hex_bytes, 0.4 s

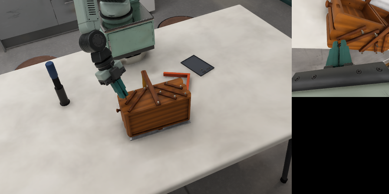R -143 722 749, 36 90 -26, 68 -6 73, 6. Camera 920, -5 70 71, 100 8 0

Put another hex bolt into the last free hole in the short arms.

8377F98687FE7D27FDFF8
